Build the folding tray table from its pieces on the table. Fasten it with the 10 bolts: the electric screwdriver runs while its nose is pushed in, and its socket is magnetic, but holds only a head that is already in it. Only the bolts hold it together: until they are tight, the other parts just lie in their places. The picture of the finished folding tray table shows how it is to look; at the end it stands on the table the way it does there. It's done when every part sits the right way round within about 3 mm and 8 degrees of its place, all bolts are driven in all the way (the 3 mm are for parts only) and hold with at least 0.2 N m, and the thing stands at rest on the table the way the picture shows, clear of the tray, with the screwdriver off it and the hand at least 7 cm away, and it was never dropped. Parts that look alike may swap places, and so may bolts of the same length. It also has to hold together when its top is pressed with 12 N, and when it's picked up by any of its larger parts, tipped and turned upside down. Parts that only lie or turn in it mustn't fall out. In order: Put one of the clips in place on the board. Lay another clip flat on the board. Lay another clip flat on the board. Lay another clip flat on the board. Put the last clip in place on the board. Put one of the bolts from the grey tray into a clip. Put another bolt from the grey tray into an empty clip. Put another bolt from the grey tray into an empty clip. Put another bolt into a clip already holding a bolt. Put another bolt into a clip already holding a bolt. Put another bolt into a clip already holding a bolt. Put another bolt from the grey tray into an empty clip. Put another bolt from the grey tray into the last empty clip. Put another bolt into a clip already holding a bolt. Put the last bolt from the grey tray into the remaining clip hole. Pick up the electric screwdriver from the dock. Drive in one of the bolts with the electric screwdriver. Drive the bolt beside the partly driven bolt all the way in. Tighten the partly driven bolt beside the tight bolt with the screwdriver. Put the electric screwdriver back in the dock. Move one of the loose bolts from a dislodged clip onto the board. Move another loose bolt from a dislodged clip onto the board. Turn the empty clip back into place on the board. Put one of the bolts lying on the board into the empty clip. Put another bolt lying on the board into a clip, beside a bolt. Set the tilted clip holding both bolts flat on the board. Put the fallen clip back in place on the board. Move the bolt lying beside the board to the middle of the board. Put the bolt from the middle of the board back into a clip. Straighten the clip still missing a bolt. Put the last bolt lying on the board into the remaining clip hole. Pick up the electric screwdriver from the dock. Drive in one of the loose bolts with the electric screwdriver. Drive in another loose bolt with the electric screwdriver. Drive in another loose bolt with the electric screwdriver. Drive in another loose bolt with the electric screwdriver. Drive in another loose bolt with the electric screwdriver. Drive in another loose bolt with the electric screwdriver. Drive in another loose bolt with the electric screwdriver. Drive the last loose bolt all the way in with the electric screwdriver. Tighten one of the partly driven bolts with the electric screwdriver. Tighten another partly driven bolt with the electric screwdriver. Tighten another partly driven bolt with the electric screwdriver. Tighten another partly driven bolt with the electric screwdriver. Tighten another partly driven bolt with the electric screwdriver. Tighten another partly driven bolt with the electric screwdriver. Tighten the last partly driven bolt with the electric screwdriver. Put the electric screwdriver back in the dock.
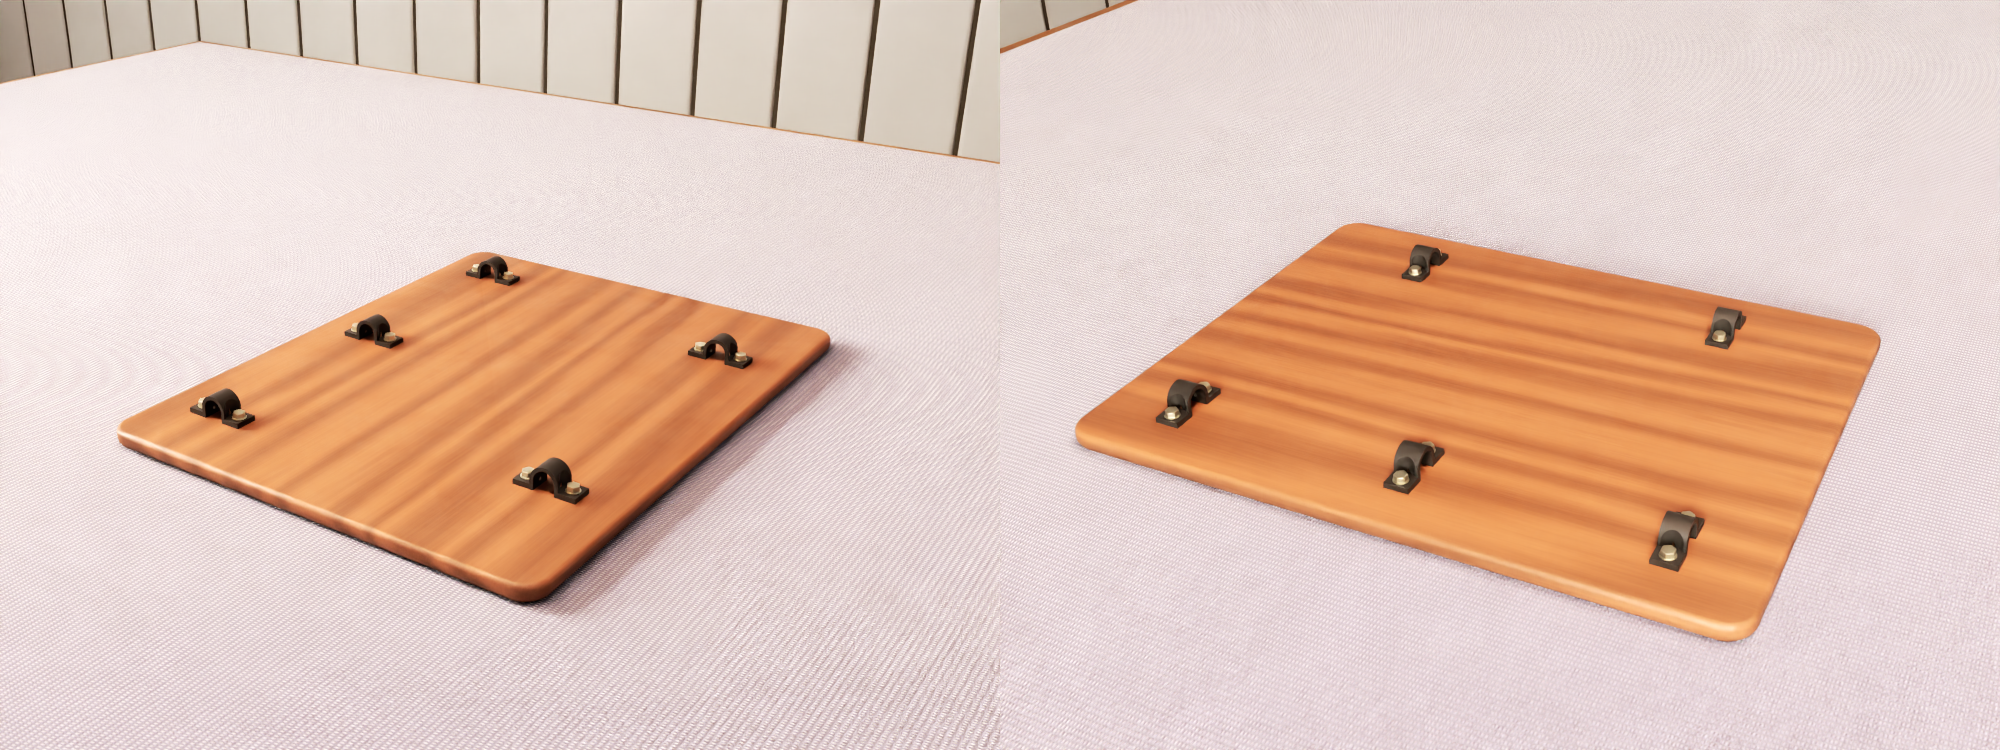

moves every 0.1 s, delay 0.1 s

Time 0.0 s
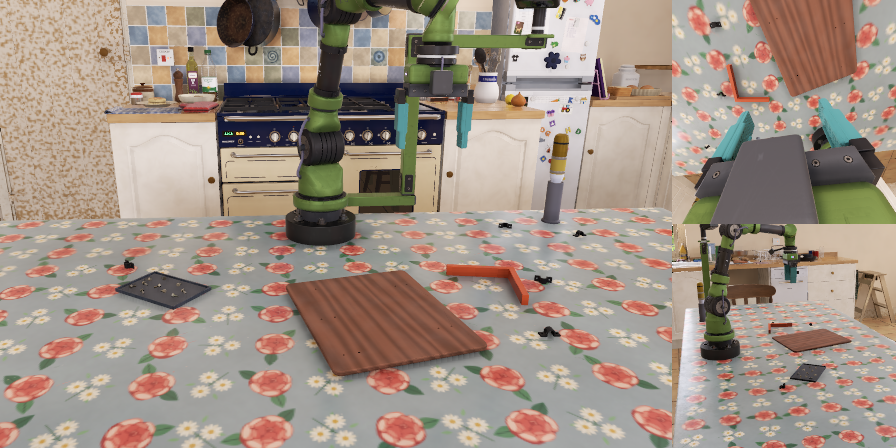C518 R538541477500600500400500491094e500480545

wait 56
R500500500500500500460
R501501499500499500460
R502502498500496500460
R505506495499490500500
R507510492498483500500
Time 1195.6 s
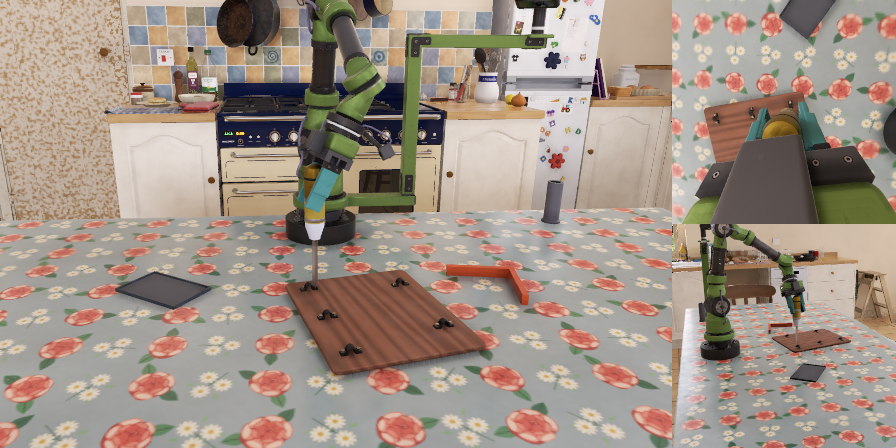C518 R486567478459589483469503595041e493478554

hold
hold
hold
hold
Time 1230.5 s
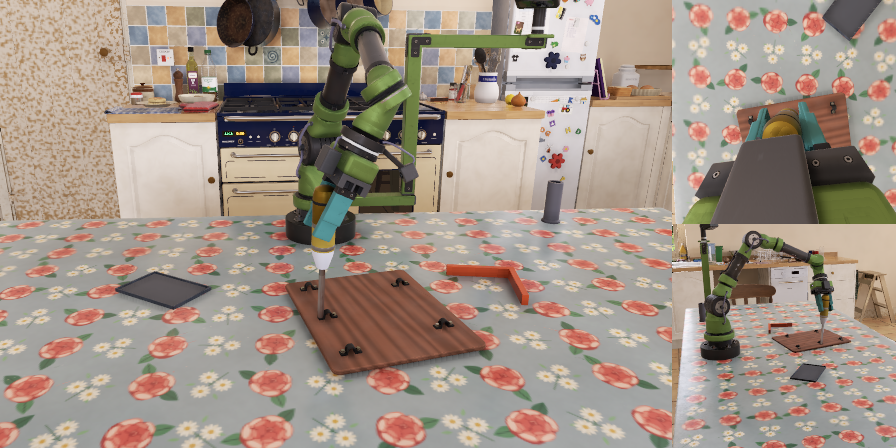C518 R491568445455589495470490595041e508494520

R504502488508500503500
R504502488508499503500
R504503488508499503500
R503503488507500502500
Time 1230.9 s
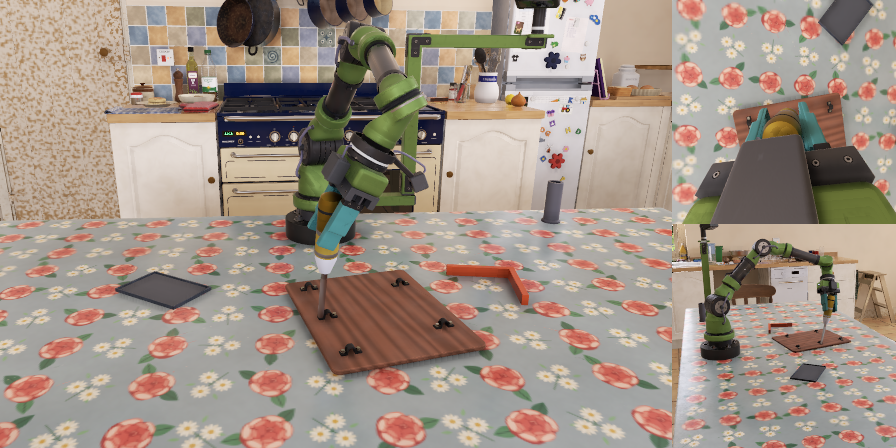C518 R493569440451587507470476592041e511504509

R503503489507500502500
R503503490506500502500
R503503491505500502500
R502502493503499501500
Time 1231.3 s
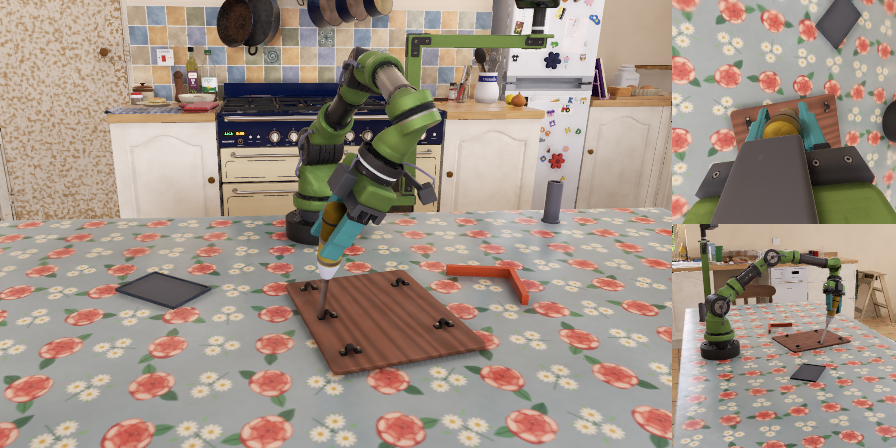C518 R494570435448584517472464589041e513515501

R501500496
R500497498499500500500
R500495499
R499490502497500499500
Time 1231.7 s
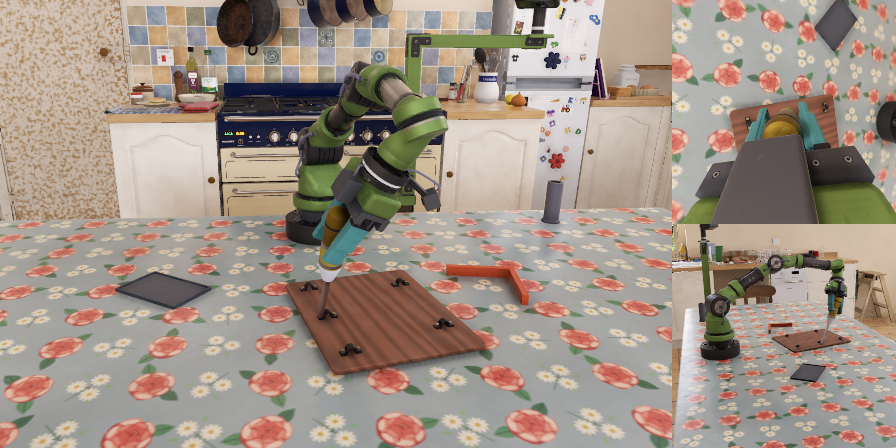C518 R494570434448583519472462588041e513517500

R498484507495500498500
R498481513490500497500
R498483520486500496500
R499488524483500494500
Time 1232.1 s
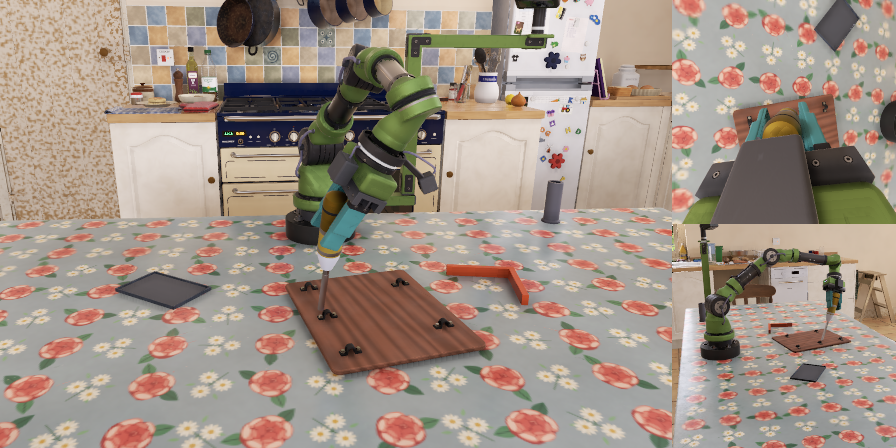C518 R493565437450586512471470591041e512507507

R499495526483500494500
R499500524485500494500
R499502519488500496500
R499502512493501497500
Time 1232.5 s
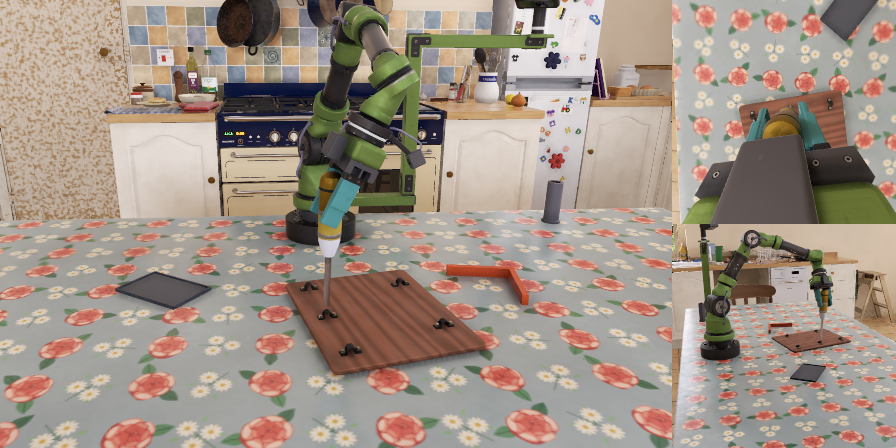C518 R493563448458590488469499595041e506487530

hold
R500499501500500500500
hold
hold
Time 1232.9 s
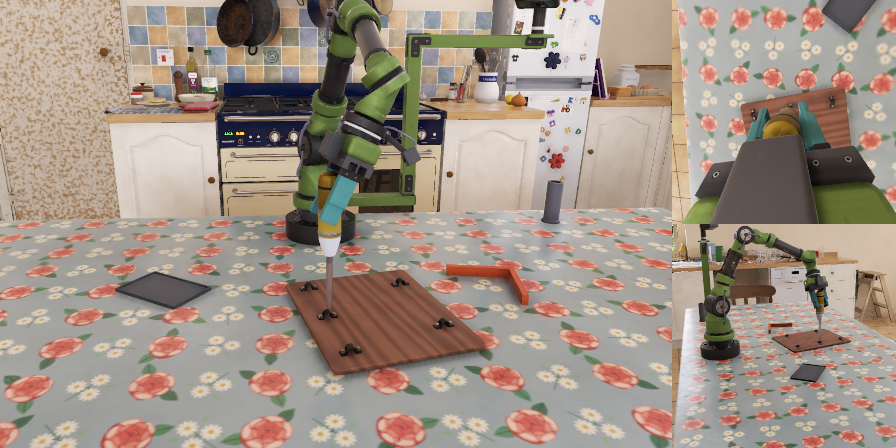C518 R493564450459590484470503595041e505486532

Re508501502
hold
hold
hold
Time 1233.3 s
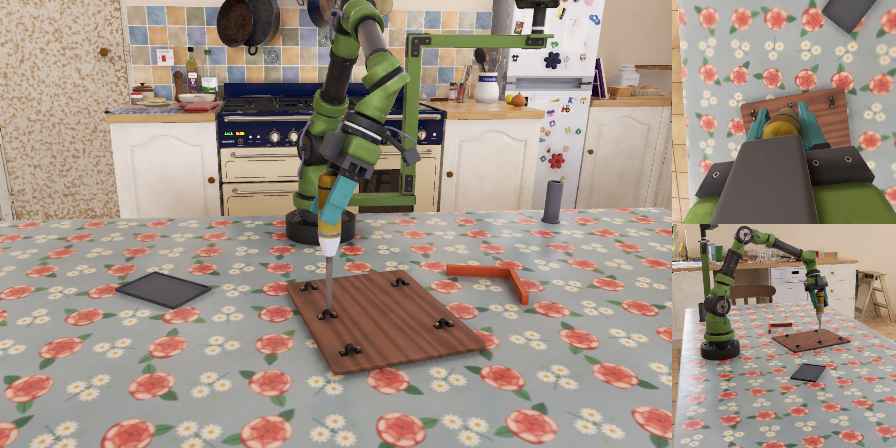C518 R493564450459590484470503595041e507486532

hold
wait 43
R501500500
R503501501
R504501502
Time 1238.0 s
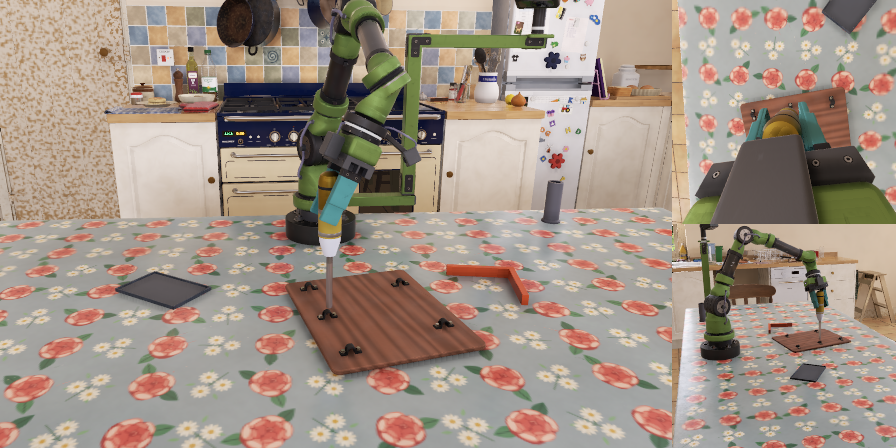C518 R493564450459590484470503595041e507486532

R505501502
R504502501
R503505501
R501506501
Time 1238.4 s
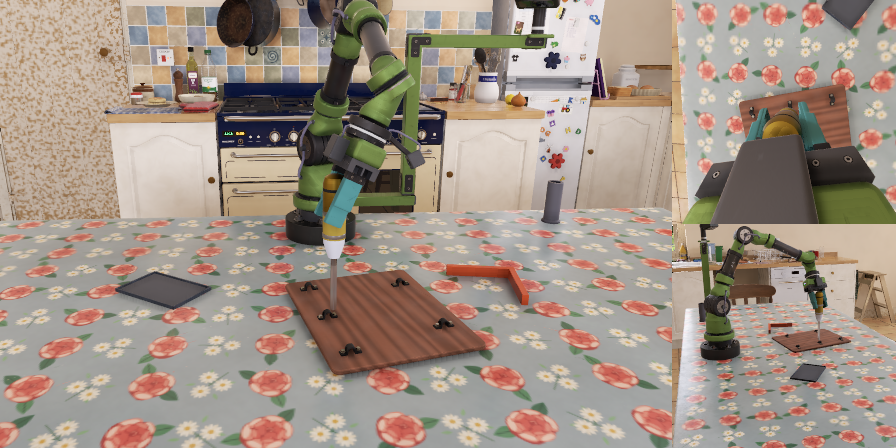C518 R495566451459590484470503595041e508486532

R501504500
R500503500
R500502500
R500503500
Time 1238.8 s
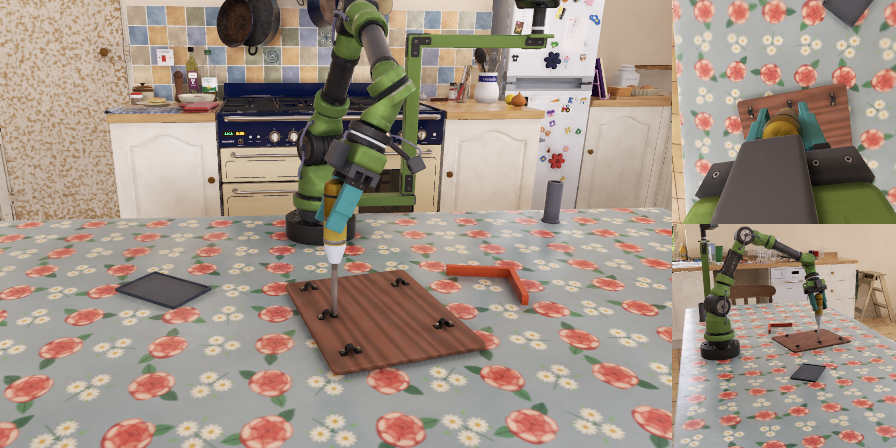C518 R495567451459590484470503595041e508487532

R500504500
R500505500
hold
R500504500
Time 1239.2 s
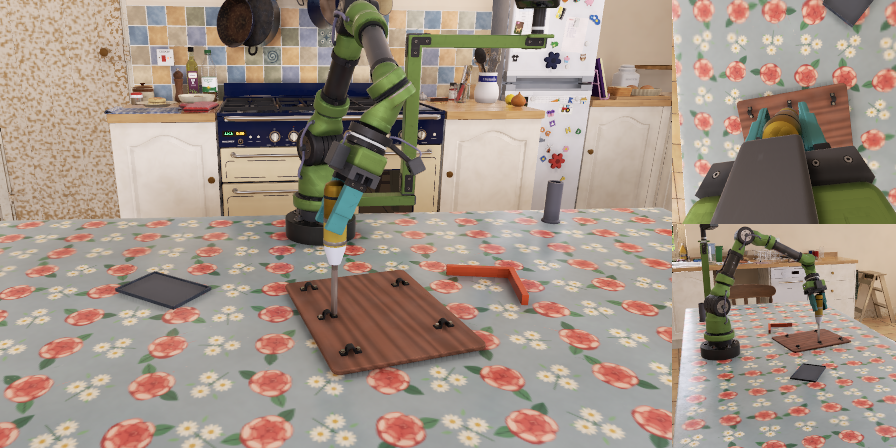C518 R495568451459590484469503595041e508487531

R500505500
hold
hold
hold
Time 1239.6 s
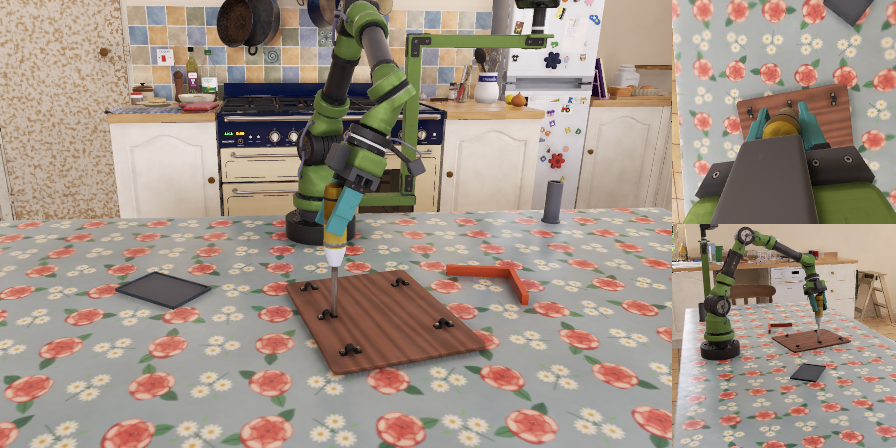C518 R495568451459590484469503595041e508487531

R500504501
hold
hold
hold
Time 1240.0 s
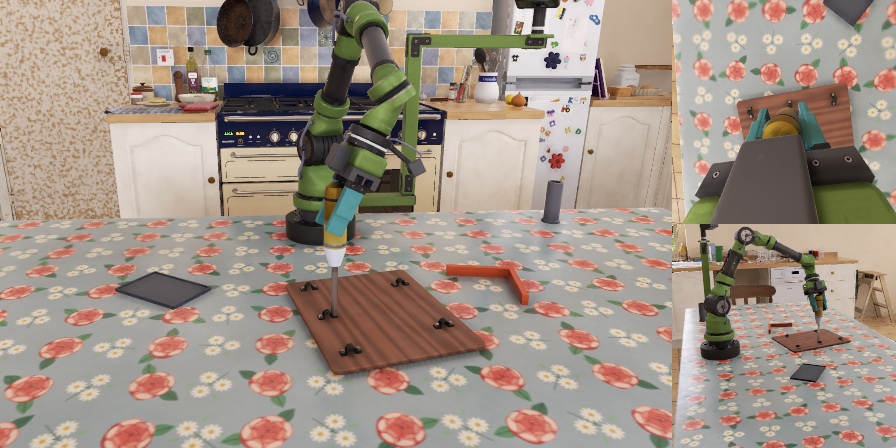C518 R495568451459590484469503595041e508487531

hold
hold
hold
hold
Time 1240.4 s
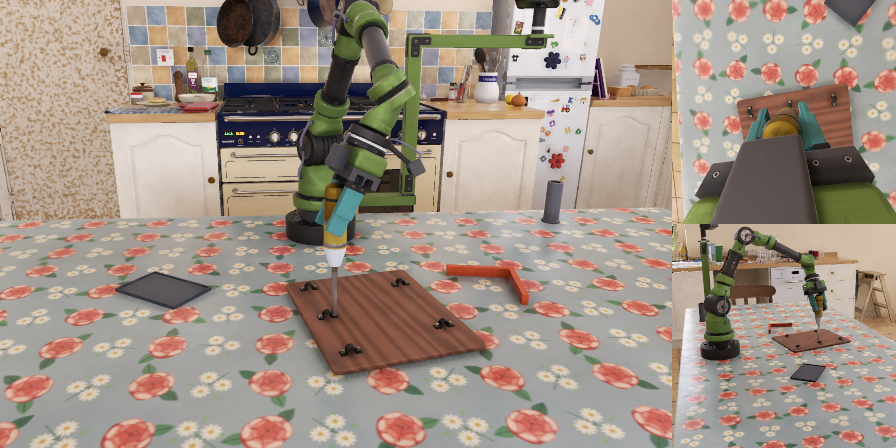C518 R495568451459590484469503595041e508487531

R500504500
hold
hold
hold
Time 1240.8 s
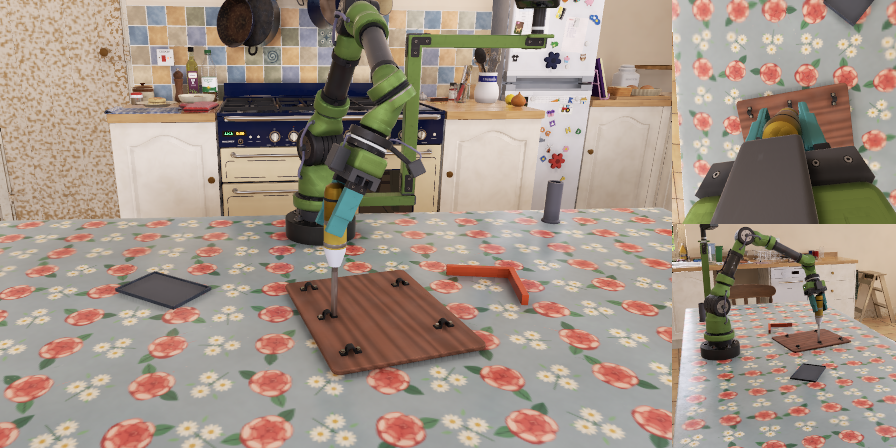C518 R495568451459590484469503595041e509487531

hold
hold
hold
R500503501
R500501501
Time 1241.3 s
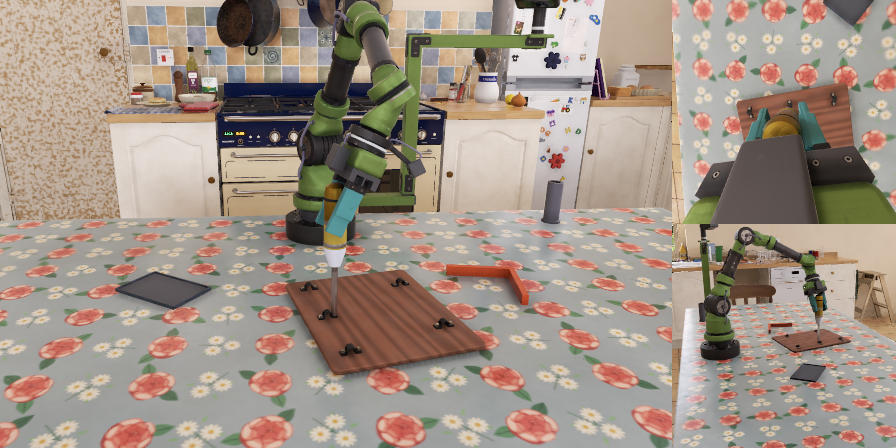C518 R495568451459590484469503595041e508487531

R500499501
R500499500
R500500500
hold
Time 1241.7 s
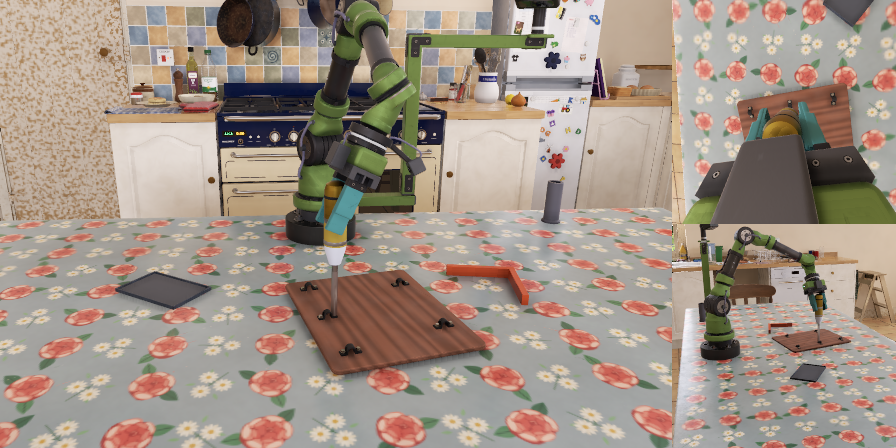C518 R495568451459590484470503595041e508487531

hold
hold
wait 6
R500500498501500500500
R501500495504500501500
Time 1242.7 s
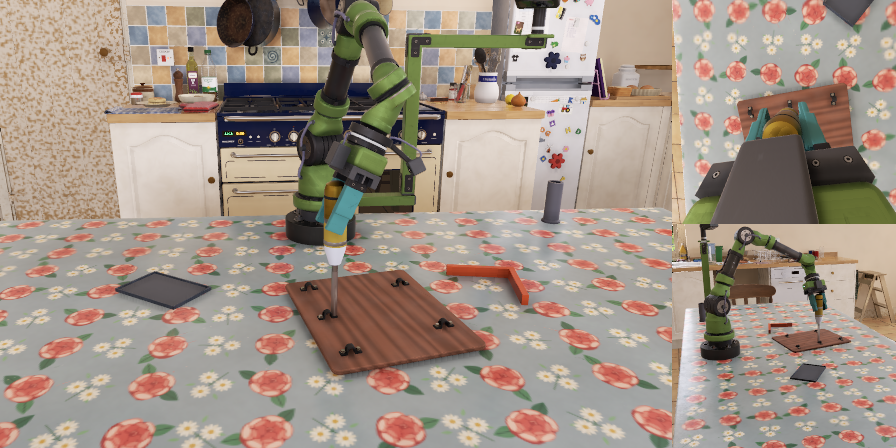C518 R495568451459590484470503595041e508487531

R503500491506500502500
R504501489508500503500
R504501488508500503500
R504501488508500503500
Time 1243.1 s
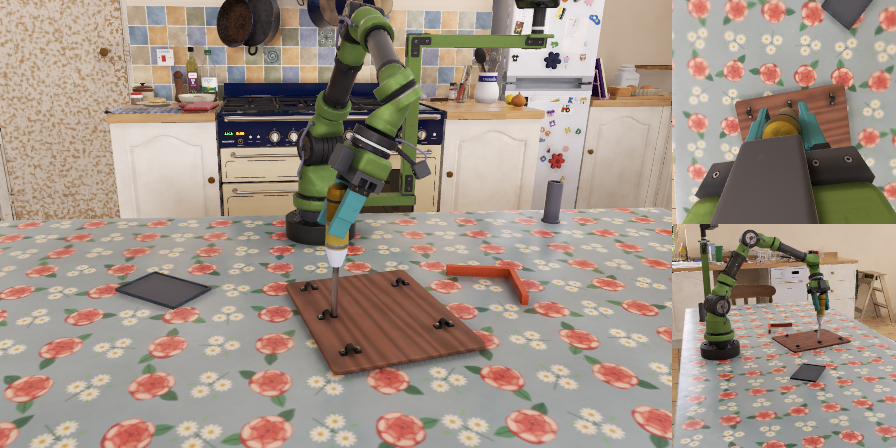C518 R496568447456590494470492595041e512493522

R504502488508500503500
R504502488508500503500
R504503488508500503500
R504503488508499503500
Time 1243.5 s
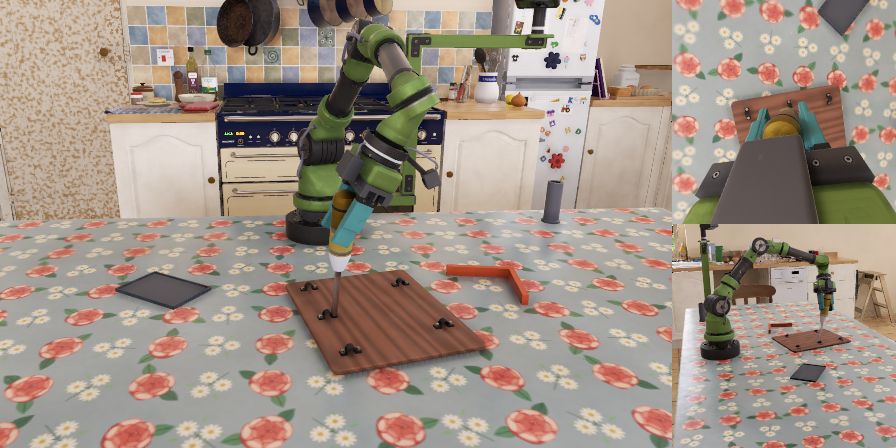C518 R498569442452587506471478593041e515502512

R503503488507499502500
R503503489506500502500
R503503491505500502500
R503502492504500502500
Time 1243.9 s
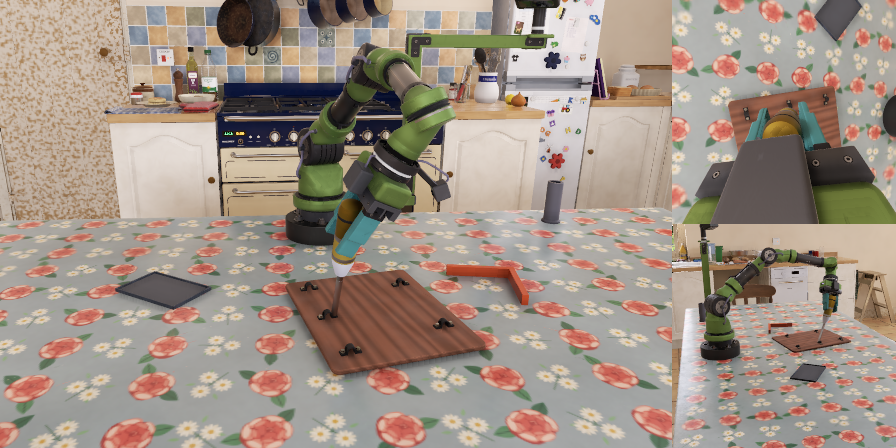C518 R499570438449584516472465589041e517513504

R501500495502500501500
R500498497
R500495499
R500493500
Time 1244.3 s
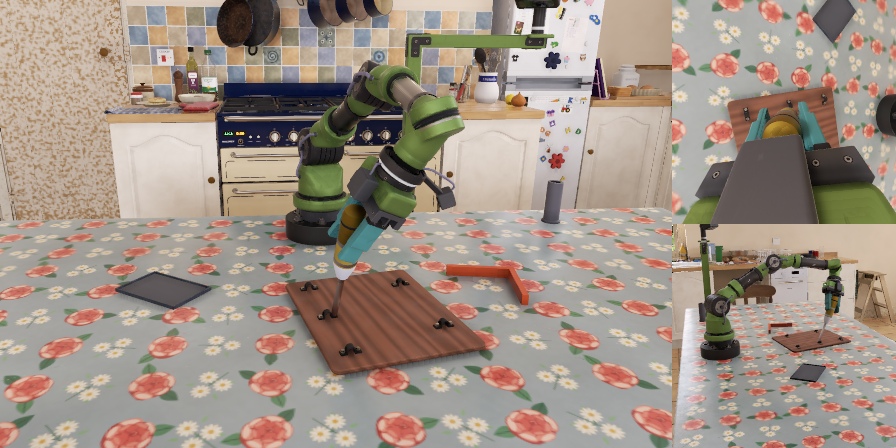C518 R500570436448583519472462588041e517517502

R499487503496500499500
R497483504493500497500
R497483496488500496500
R497486486485500495500
